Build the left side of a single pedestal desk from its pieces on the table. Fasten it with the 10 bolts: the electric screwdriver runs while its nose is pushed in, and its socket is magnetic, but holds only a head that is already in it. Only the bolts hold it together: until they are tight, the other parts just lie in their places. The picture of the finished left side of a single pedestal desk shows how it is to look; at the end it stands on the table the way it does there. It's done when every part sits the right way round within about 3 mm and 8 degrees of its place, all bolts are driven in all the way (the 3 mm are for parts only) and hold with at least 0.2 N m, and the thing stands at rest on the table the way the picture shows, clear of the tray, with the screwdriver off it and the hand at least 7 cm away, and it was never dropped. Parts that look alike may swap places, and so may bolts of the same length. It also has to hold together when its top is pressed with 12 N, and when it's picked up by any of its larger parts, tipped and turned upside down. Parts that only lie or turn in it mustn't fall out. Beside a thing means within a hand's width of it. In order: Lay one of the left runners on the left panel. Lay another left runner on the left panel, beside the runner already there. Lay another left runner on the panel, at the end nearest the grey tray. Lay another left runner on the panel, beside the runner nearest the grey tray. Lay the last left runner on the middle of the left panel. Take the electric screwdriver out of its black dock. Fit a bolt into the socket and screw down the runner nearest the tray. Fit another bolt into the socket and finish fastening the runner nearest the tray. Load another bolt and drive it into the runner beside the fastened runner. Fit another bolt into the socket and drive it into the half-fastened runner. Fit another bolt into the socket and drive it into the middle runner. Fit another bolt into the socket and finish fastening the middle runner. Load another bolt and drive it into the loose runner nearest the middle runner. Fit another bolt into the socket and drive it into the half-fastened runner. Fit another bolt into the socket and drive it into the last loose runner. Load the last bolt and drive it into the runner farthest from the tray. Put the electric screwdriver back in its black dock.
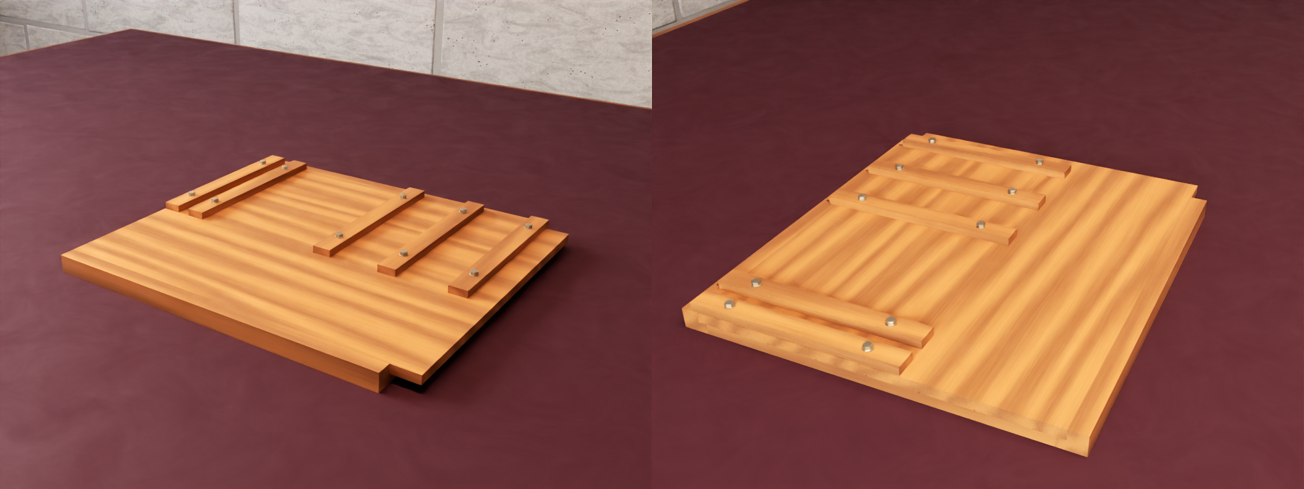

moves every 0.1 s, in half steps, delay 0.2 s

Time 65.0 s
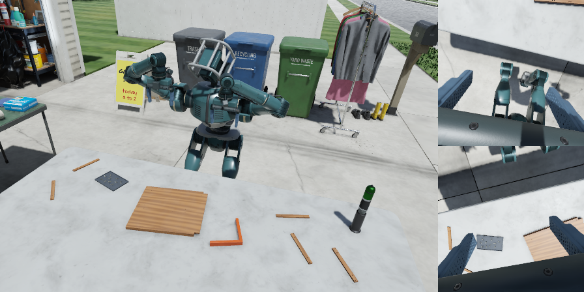C530 R434639593500600501596500472110e389618641 L515652567500600500404500528110e581632576

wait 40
L500500500500500500460
L505504498500498500500
L513510494500492500500e516500508
L525520483500484500500e531494515
L538526475500474500500e545492524
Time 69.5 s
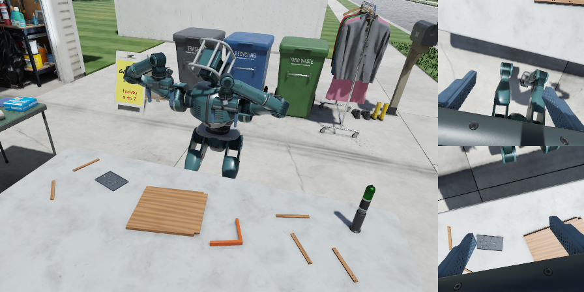C530 R434639593500600501596500472110e389618641 L516653567500600500404500527090e583632577

L553536468500464500500e556492534
L566546461500456500500e562506534
L574554456500452500500
L576556456500450500500
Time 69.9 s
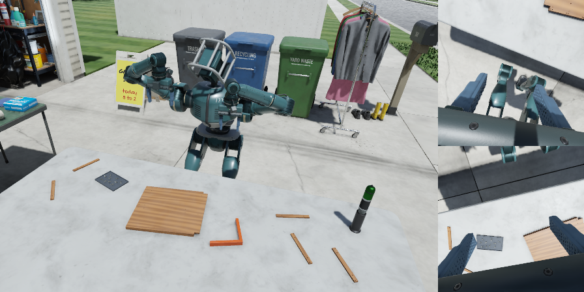C530 R434639593500600501596500472110e389618641 L525660561500600500400500505070e594631583

L576560456500448500500
L577560454500448500500e548534527
L578560453500450500500
L578558453498450499500
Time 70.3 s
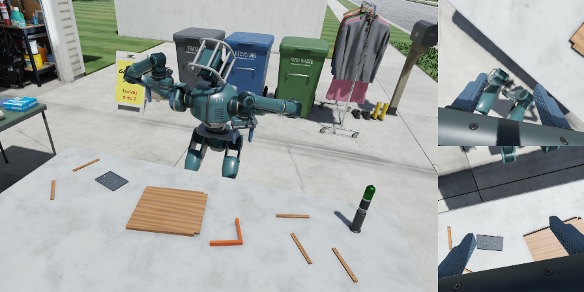C530 R434639593500600501596500472110e389618641 L542672552500600501405500468070e605640588

L578560453498448499500
L576558452500448500500
L576558450500448500500
L577558448500448500500
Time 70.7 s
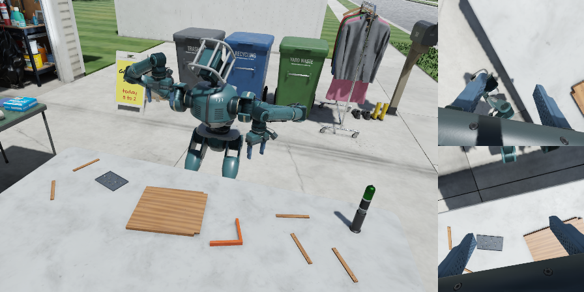C530 R434639593500600501596500472110e389618641 L558685542500600500424500435070e612647593

L576558450498448499500
L578560451498448499500
L577558454501450498500
L577558454501450498500
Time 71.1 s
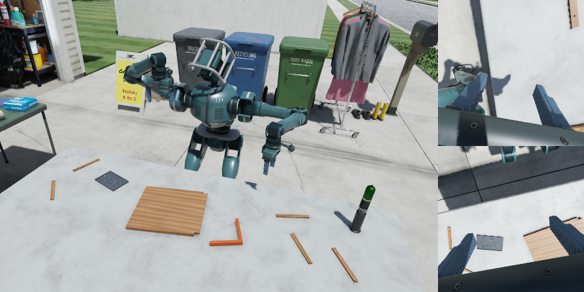C530 R434639593500600500596500472110e389618641 L575697531500600500454500411070e614652594

L565550459498456499500
L555542464498462499500
L539528473498474499500
L525518483498482499500
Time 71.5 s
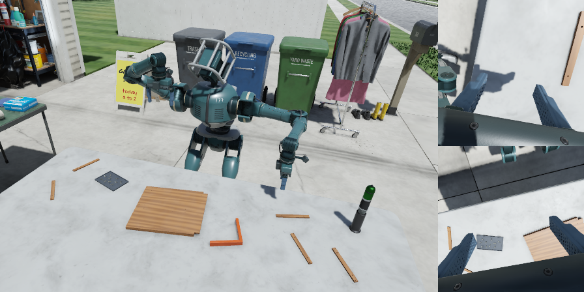C530 R434639593500600500596500472110e389618641 L590709523500600501488501401070e613655593

L511508491
L505504498500496500500
hold
hold
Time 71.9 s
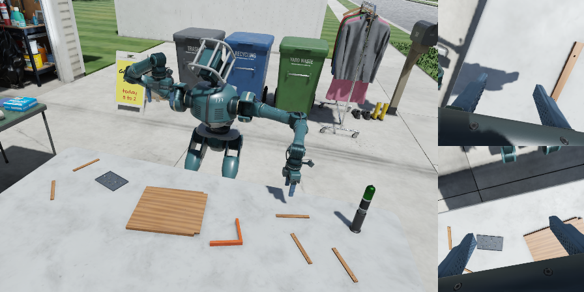C530 R434639593500600500596500472110e389618641 L595713519500600500499500400070e612656592

hold
hold
B508500500
B523501500
B539502500
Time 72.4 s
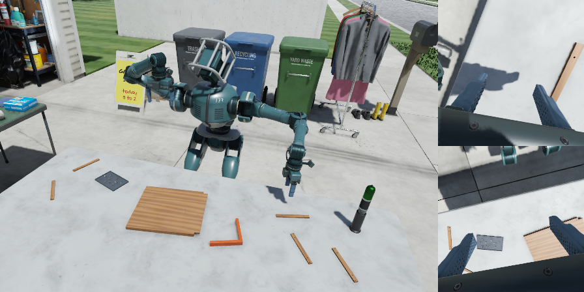C530 R434638592500600500596500472110e389618641 L595712519500600500500500400070e612656591

L498504495 B548503500
B551503499
B545502499
B532501500
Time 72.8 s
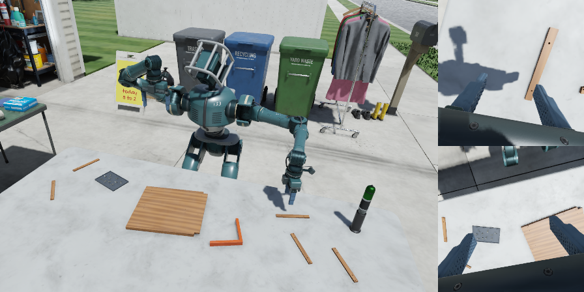C530 R430639574500600501596500472110e384618623 L590713500500600500500500400070e608656573

B514500500
hold
hold
hold
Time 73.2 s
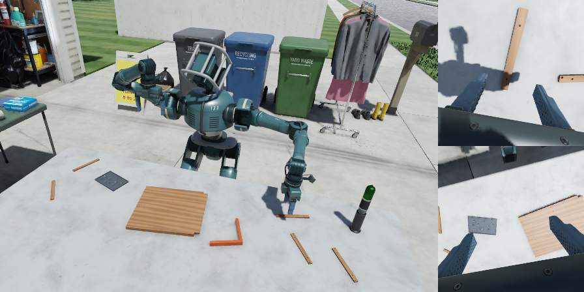C530 R427639565500600501596500472110e382618614 L588713492500600500500500400070e606656564

hold
hold
hold
hold
hold
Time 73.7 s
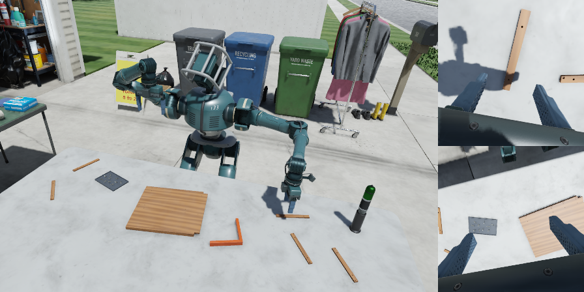C530 R427639566500600501596500472110e382618615 L588713492500600500500500400070e606656565

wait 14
L502504501500500500462
L504510499
L507520498
L511530498
L515540501
